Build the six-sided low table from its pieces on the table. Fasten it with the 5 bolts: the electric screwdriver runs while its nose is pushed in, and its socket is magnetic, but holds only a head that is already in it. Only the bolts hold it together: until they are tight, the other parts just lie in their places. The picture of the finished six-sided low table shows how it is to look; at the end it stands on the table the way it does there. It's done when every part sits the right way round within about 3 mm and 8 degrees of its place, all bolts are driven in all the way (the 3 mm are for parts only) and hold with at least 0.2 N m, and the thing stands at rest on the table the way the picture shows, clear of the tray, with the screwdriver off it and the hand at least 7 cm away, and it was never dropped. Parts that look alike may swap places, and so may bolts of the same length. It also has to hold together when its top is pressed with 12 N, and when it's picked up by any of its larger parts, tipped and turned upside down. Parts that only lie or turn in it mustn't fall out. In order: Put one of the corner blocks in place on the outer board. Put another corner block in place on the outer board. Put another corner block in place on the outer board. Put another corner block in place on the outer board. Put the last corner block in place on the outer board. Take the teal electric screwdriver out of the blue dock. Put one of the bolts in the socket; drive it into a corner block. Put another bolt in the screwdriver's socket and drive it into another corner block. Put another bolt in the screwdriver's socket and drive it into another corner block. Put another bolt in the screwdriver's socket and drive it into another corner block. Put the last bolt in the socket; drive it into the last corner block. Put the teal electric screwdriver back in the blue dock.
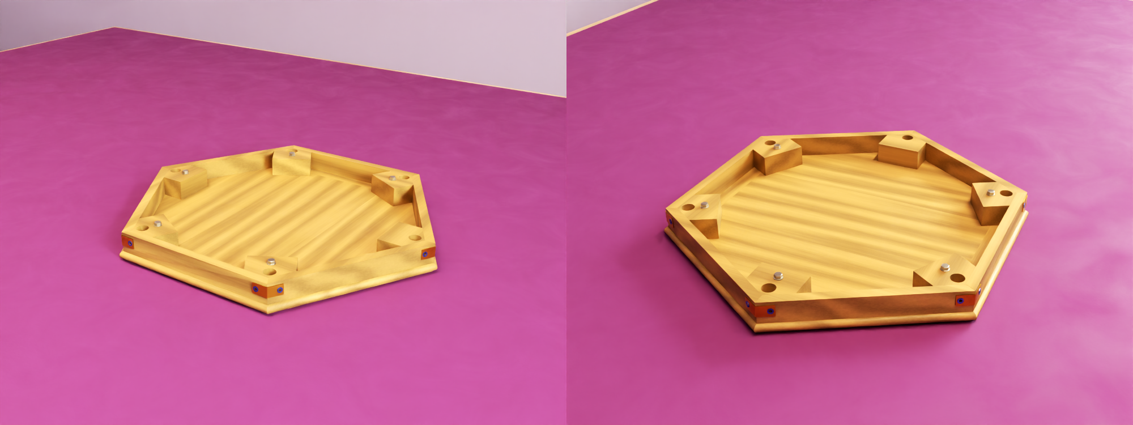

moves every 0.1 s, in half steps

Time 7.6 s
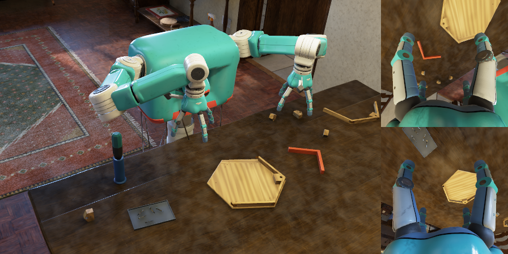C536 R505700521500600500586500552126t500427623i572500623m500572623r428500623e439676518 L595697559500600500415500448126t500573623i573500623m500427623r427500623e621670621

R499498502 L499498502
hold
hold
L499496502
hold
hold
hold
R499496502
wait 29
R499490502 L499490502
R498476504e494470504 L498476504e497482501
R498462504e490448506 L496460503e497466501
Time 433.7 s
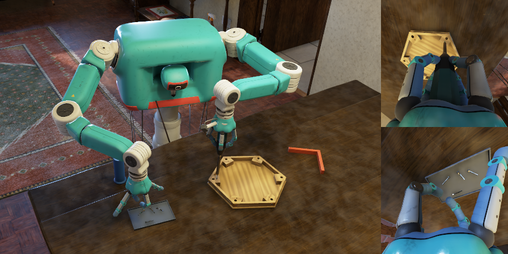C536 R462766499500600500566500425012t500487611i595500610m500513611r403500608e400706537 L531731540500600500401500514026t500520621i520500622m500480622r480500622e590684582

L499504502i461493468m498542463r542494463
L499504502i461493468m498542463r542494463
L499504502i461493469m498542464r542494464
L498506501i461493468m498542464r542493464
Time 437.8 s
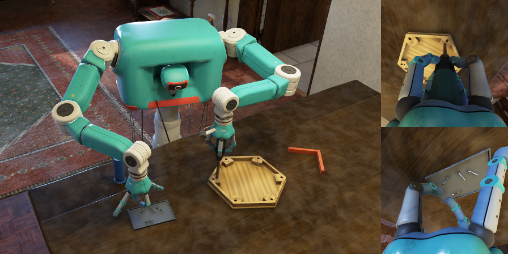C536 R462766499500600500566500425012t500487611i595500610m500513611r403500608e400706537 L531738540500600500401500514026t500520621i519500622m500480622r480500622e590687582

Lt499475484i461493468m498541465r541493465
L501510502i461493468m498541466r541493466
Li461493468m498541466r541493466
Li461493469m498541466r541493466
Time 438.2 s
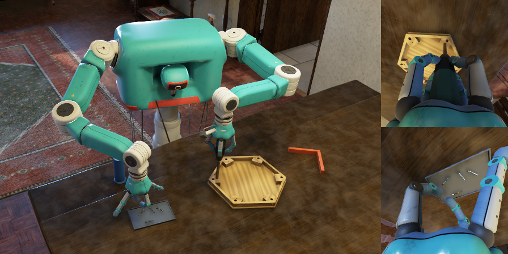C536 R462766499500600500566500425012t500487611i595500610m500513611r403500608e400706537 L531738540500600500401500513026t500520621i519500622m500480622r480500622e590688582

Li461493468m498542465r541493466
L499510502i461493468m498542465r541493465
L499512502i461493469m498541466r541493466
Li461493468m498541466r541493466
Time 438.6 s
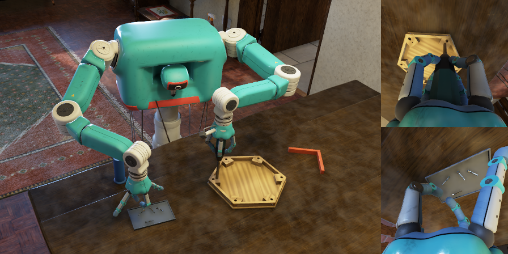C536 R462766499500600500566500425012t500487611i595500610m500513611r403500608e400706537 L531738540500600500401500514026t500520621i519500622m500480622r480500622e590688582

L501510502i461493468m498541466r541493466
Li461493469m498541466r541493466
Li461493468m498542465r541493466
Li461493469m498542465r541493466
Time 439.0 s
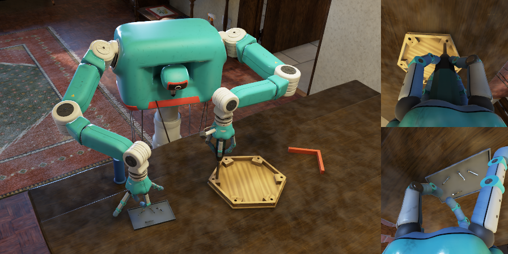C536 R462766499500600500566500425012t500487611i595500610m500513611r403500608e400706537 L531738540500600500401500514026t500520621i519500622m500480622r480500622e590688582

L501510502i461493469m498541466r541493466
Li461493469m498541466r541493466
L499510502i461493469m498541466r541493466
L499512502i461493468m498542465r541493465
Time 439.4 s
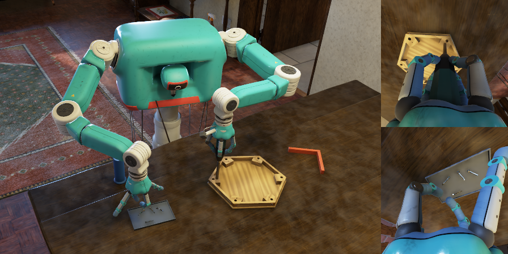C536 R462766499500600500566500425012t500487611i595500610m500513611r403500608e400706537 L531738540500600500401500514026t500520621i519500622m500480622r480500622e590688582

Li461493469m498541466r541493466
L501510502i461493468m498541466r541493466
Li461493468m498541466r541493466
Li461493469m498542465r541493466
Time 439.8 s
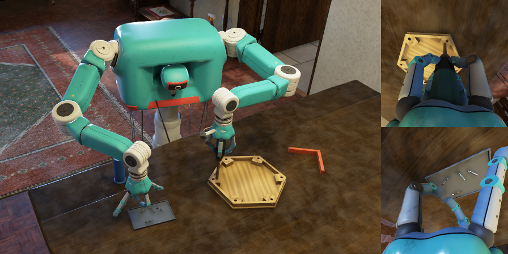C536 R462766499500600500566500425012t500487611i595500610m500513611r403500608e400706537 L531739540500600500401500514026t500520621i519500622m500480622r480500622e590688582

Li461493469m498542465r541493466
L499510502i461493468m498541465r541493465
Li461493469m498541466r541494466
L501512502i461493468m497541466r541493466
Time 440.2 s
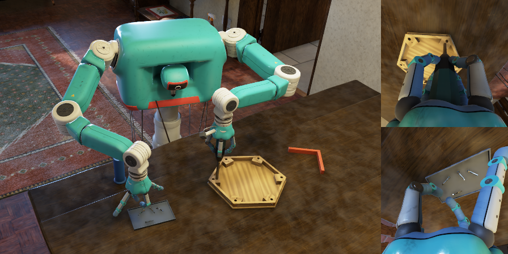C536 R462766499500600500566500425012t500487611i595500610m500513611r403500608e400706537 L531739540500600500401500513026t500520621i519500622m500480622r480500622e590688582

Li461493468m497541466r541493466
L501510502i461493468m498541465r541493466
Li461493468m498542465r541493466
Li461493468m498541465r541493466
Li461493468m497541466r541493466
L501512502i461493468m497541466r541493466
Li461493468m498541465r541493466
Li461493468m498541465r541493466
Li461493468m497541465r541493466
Li461493468m497541466r541493466
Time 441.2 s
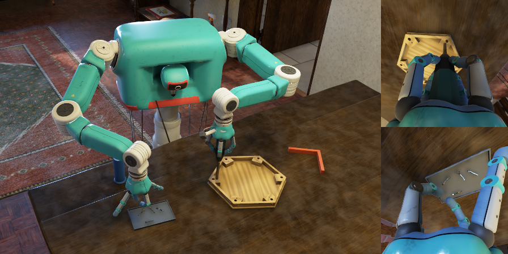C536 R462766499500600500566500425012t500487611i595500610m500513611r403500608e400706537 L531739540500600500401500514026t500520621i519500622m500480622r480500622e590688582

Li461493468m497541466r541493466e502488501
Li461493468m497541466r541493466
Li461493469m497541466r541493467
Li461493469m497541466r541493467
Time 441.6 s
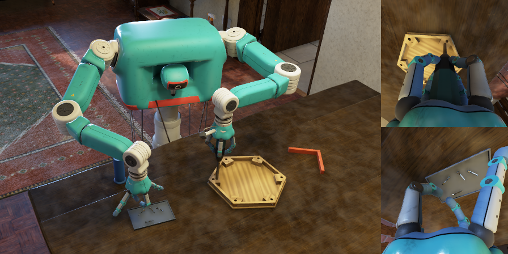C536 R462766499500600500566500425012t500487611i595500610m500513611r403500608e400706537 L531739540500600500401500514026t500520621i519500622m500480622r480500622e590686582

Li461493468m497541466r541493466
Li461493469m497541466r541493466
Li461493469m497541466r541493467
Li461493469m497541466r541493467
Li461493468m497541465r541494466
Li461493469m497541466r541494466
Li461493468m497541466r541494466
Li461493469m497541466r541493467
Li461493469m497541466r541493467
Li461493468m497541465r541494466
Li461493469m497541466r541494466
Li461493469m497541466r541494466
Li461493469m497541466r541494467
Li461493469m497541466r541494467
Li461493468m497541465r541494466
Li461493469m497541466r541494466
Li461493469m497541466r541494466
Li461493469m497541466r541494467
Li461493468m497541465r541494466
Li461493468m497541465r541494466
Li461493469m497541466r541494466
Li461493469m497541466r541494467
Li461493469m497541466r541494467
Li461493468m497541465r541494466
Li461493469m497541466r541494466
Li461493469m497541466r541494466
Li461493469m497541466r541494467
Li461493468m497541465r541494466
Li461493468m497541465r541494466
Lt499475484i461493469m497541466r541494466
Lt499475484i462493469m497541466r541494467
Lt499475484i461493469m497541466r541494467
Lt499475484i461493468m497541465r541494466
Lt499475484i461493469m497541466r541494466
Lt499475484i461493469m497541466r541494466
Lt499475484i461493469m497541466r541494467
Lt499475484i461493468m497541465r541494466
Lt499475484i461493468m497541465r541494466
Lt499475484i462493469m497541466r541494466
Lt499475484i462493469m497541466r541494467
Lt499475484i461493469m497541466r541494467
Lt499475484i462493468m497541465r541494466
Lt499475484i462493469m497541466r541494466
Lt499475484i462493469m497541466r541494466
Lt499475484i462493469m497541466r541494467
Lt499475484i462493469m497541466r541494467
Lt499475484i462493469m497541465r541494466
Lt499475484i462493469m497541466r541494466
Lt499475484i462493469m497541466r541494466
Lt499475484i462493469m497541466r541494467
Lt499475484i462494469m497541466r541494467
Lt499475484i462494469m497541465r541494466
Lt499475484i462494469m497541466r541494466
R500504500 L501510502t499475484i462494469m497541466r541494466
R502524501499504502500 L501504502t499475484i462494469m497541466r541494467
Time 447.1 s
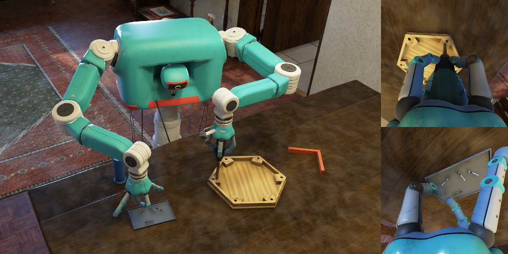C536 R462767499500600500566500425012t500487611i595500610m500513611r403500608e400706538 L531739540500600500401500513026t500520621i519500622m500480622r480500622e590686582

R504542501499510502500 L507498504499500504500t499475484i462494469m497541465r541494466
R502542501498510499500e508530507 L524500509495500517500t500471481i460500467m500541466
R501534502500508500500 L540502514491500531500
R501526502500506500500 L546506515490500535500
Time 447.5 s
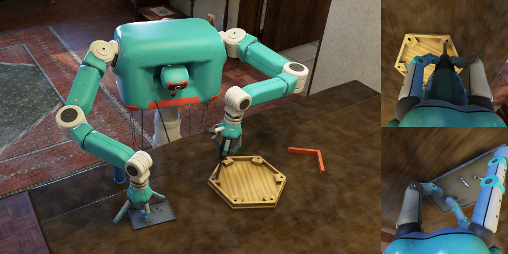C536 R462777499500600500560500420012t500487611i595500610m500513611r403500608e402711539 L536738541484599495402485514026t500520621i519500622m500480622r480500622e598688588

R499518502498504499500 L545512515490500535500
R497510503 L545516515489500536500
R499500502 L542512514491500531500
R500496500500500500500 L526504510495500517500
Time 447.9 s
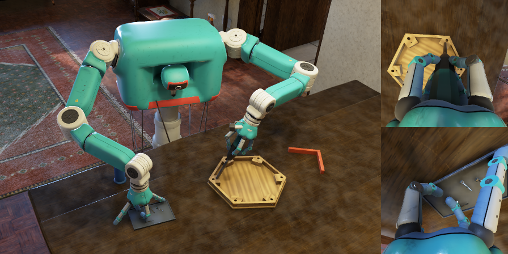C536 R462779500500600499559500420012t500487611i595500610m500513611r403500608e402713539 L545740544463592489408465515026t500520621i519500622m500480622r480500622e612694603

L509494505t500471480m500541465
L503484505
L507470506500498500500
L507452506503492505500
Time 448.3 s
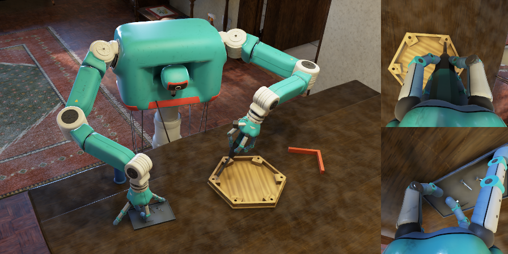C536 R462779499500600500559500419012t500487611i595500610m500513611r403500608e402713539 L546737545460591489409462514026t500520621i519500622m500480622r480500622e614694606

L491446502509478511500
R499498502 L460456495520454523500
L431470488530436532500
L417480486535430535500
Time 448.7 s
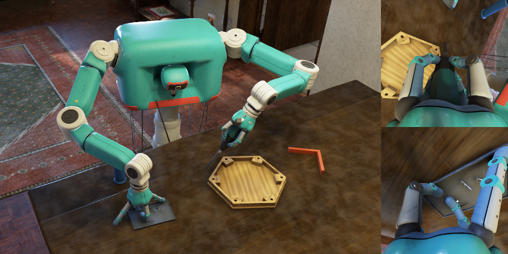C536 R462779499500600499559500419012t500487611i595500610m500513611r403500608e403713539 L536729542448585487420447473026t500520621i519500622m500480622r480500622e612692604

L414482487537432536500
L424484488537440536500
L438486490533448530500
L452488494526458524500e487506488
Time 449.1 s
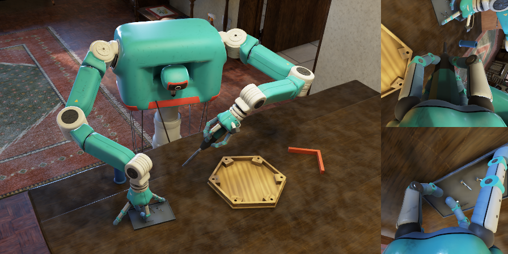C536 R462779499500600499559500420012t500487611i595500610m500513611r403500608e403713539 L521727540436575483451444433026t500520621i519500622m500480622r480500622e607697598

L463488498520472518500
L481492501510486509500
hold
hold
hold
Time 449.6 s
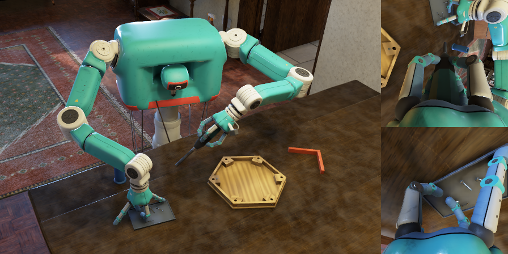C536 R462779499500600500559500420012t500487611i595500610m500513611r403500608e403712539 L516726539433571481465447423026t500520621i519500622m500480622r480500622e606697597

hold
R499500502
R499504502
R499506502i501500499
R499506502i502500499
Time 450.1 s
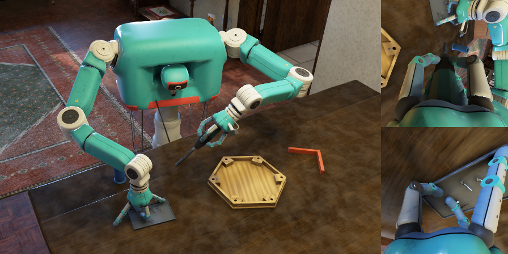C536 R462780499500600499559499419012t500487611i595500609m500512610r403500608e403713539 L516726539433571481465447423026t500520621i519500622m500480622r480500622e606697597

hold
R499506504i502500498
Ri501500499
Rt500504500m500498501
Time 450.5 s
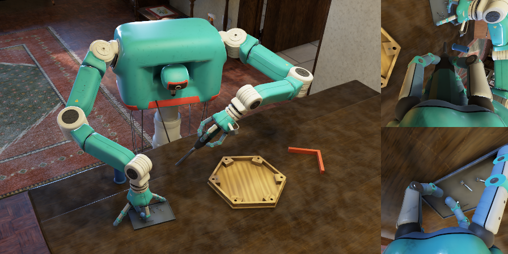C536 R462780499500600499559499419011t500487611i597500607m500511610r403500608e403713540 L516726539433571481465447423026t500520621i519500622m500480622r480500622e606697597

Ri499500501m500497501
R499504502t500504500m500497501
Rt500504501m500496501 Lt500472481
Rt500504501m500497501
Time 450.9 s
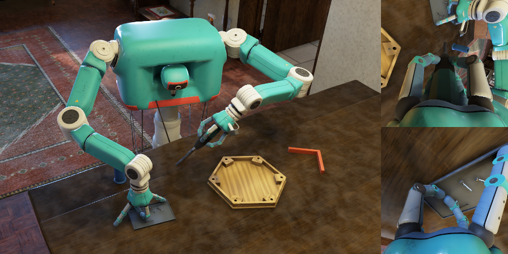C536 R462780499500600499559499420003t500492611i597500608m500508610r403500608e403713539 L516726539433571481465447423026t500520621i519500622m500480622r480500622e606697597

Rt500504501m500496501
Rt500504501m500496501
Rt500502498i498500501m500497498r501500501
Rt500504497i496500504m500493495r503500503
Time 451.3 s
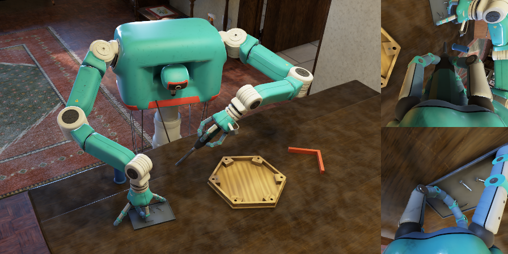C536 R462780499500600499559499420000t500495611i596500608m500505611r404500608e403713539 L516726539433571481465447423026t500520621i519500622m500480622r480500622e606697597

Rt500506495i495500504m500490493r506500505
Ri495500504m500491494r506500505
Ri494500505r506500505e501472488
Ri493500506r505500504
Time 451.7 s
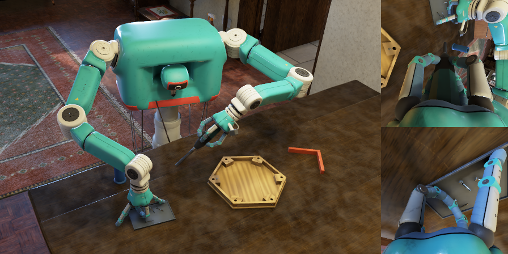C536 R462780499501600499559499419000t500496611i592500613m500504610r410500614e403710538 L516726539433571481465447423026t500520621i519500622m500480622r480500622e606697597

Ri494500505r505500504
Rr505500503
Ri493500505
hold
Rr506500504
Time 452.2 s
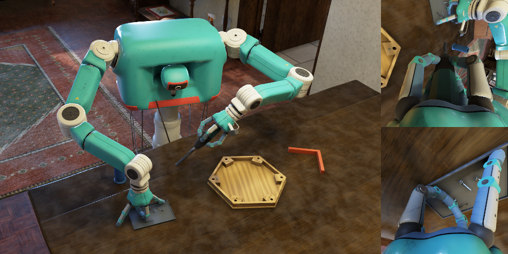C536 R462780499501600499559499419000t500496611i591500613m500504610r412500615e403709538 L516726539433571481465447423026t500520621i519500622m500480622r480500622e606697597

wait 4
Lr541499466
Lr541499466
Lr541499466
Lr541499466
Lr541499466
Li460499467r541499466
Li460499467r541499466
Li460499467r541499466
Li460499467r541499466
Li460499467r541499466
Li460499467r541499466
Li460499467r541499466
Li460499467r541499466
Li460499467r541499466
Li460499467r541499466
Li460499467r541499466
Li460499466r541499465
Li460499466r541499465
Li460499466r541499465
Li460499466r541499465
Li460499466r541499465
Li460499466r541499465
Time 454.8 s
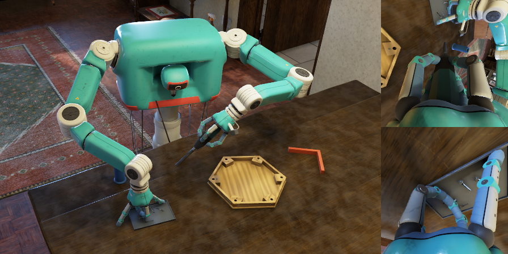C536 R462779499501600500559499419000t500496611i590500614m500504610r412500615e403709538 L516726539433571481465447423026t500520621i519500622m500480622r480500622e606697597

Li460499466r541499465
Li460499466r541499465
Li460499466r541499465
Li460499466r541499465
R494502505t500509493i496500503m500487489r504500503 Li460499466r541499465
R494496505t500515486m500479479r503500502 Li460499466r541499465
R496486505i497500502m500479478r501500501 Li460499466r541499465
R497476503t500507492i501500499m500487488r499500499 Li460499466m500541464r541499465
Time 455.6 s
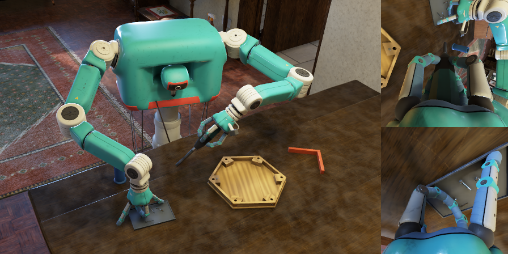C536 R462778499500600500559500419000t500497610i587500616m500504610r415500617e402708538 L516726539433571481465447423026t500520621i519500622m500480622r480500622e606697597

R499464502t500496498i505500496m500501497r490500492 Li460499466r541499465
R501454502t500491501i511500491m500508501 Li460499466r541499465
R501450502t500492502i509500493 Li460499466r541499465
R498452499i507500494r494500495 Li460499466r541499465
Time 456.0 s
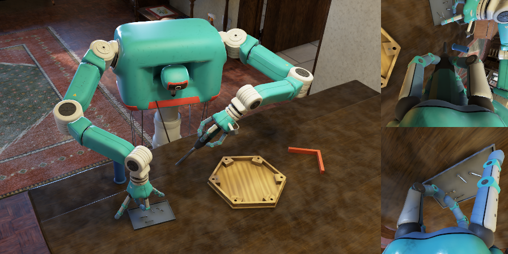C536 R462771500500600499559500420003t500491610i590500614m500507609r409500613e401704537 L516726539433571481465447423026t500520621i519500622m500480622r480500622e606697597

R500462500i506500495r494500495 Li460499466r541499465
R500480500t500499500i503500497r497500497 Li460499466r541499465
Ri503500497r497500497 Li460499466r541499465
Rr499500499 Li460499466r541499465
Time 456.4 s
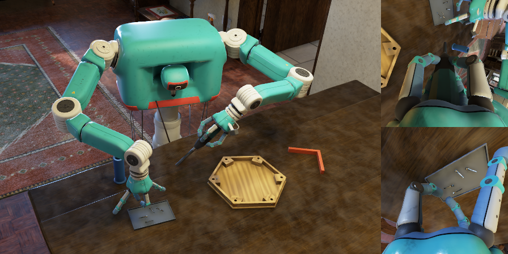C536 R462765499500600499559500419011t500487611i594500610m500512611r405500610e400701536 L516726539433571481465447423026t500520621i519500622m500480622r480500622e606697597

Ri502500498 Li460499466r541499465
Ri502500498 Li460499466r541499465
R499496502 Li460499466r541499465
Li460499466r541499465
Ri502500498 Li460499466r541499465
Li460499466r541499465
Li460499466r541499465
Ri502500498 Li460499466r541499465
Li460499466r541499465
Ri502500498 Li460499466r541499465
Ri502500498 Li460499466r541499465
Ri502500498 Li460499466r541499465
Li460499466r541499465
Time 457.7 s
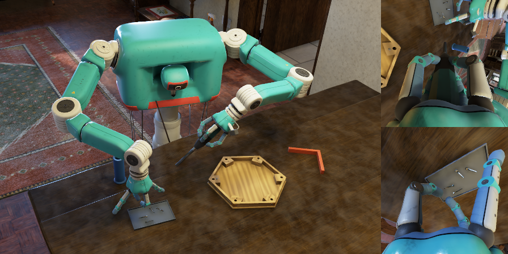C536 R462765499500600499559500420012t500487611i590500613m500512611r404500609e400701536 L516726539433571481465447423026t500520621i519500622m500480622r480500622e606697597

Li460499466r541499465
Ri504500497 Li460499466r541499465
Li460499466r541499465
Li460499466r541499465
Ri503500497 Li460499466r541499465
Ri503500497 Li460499466r541499465
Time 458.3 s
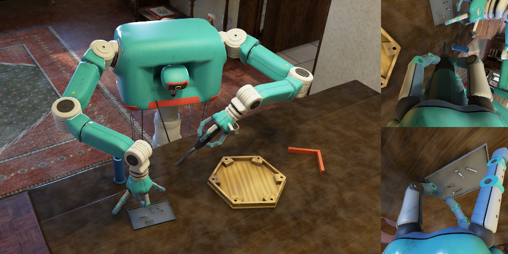C536 R462765499500600499559500420012t500487611i593500611m500512611r404500609e400701536 L516726539433571481465447423026t500520621i519500622m500480622r480500622e606697597

Ri503500497 Li460499466r541499465
Ri502500498 Li460499466r541499465
Li460499466r541499465
Li460499466r541499465
Ri502500498 Li460499466r541499465
Ri502500498 Li460499466r541499465
Ri502500498 Li460499466r541499465
Li460499466r541499465
Li460499466r541499465
Ri504500497 Li460499466r541499465
Li460499466r541499465
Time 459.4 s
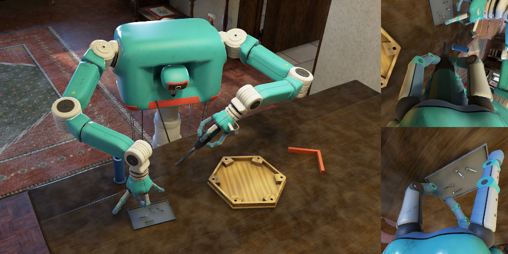C536 R462765499500600499559500420012t500487611i590500614m500512611r404500609e400701536 L516726539433571481465447423026t500520621i519500622m500480622r480500622e606697597

Li460499466r541499465
Ri503500497 Li460499466r541499465
Ri503500497 Li460498466r541499465
Ri503500497 Li460498467r541499465
Ri502500498 Li460498467r541498465
Li460498466r541498465
Li460498466r541498465
Ri502500498 Li460498467r541498466
Ri502500498 Li460498467r541498466
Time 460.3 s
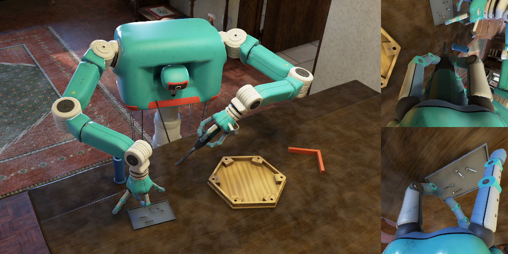C536 R462765499500600499559500420012t500487611i591500613m500512611r404500609e400701536 L516726539433571481465447423026t500520621i519500622m500480622r480500622e606697597

Ri502500498 Li460498467r541498466
Li460498467r541498466
Li460498467r541498466
Ri504500497 Li460498467r541498466
Li460498467r541498466
Li460498467r541498466
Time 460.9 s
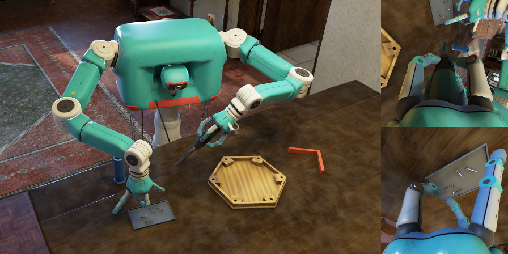C536 R462765499500600499559500420012t500487611i592500612m500512611r404500609e400701536 L516726539433571481465447423026t500520621i519500622m500480622r480500622e606697597

Ri503500497 Li460498467r541498466
Ri503500497 Li460498467r541498466
Ri503500497 Li460498467r541498466
Ri502500498 Li460498467r541498466
Li460498467r541498466
Li460498467r541498466
Ri502500498 Li460498467r541498466
Ri502500498 Li460498467r541498466
Ri502500498 Li460498467r541498466
Li460498467r541498466
Li460498467r541498466
Ri504500497 Li460498467r541498466
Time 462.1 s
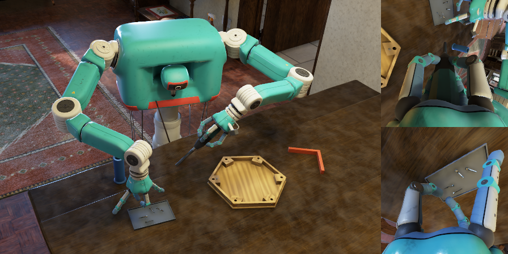C536 R462765499500600499559500420012t500487611i590500614m500512611r404500609e400701536 L516726539433571481465447423026t500520621i519500622m500480622r480500622e606697597

Li460498467r541498466
Li460498467r541498466
Ri503500497 Li460498467r541498466
Ri503500497 Li460498467r541498466
Ri503500497 Li460498467r541498466
